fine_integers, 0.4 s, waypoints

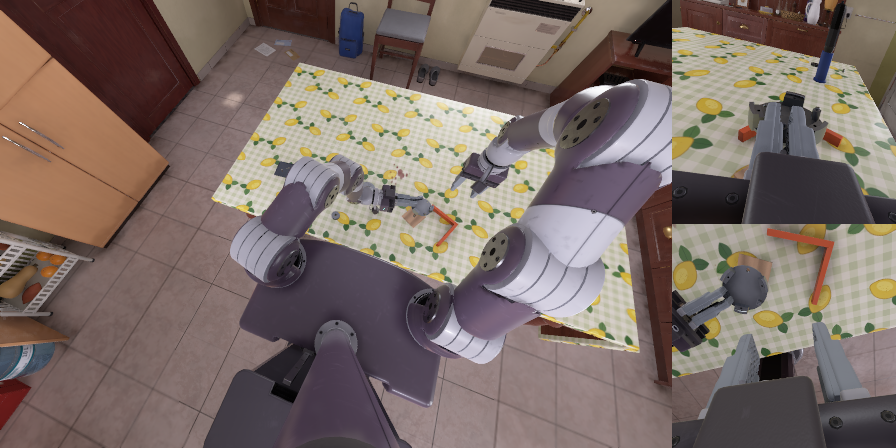R 460 -225 293, 1 0 -100, -8 -100 0, 50. L 473 -119 119, 21 -98 2, -98 -21 -1, 9. Base. Camera -4 19 884, 35 13 -93, 35 -94 0
46040,-22452,29252,31366,-1317,186,4961,47255,-11935,11870,13429,-10980,13745,853,0,0,0

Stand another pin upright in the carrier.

46071,-22445,29240,31351,-1316,184,4961,47109,-12050,11778,13468,-10986,13753,0,0,1,1
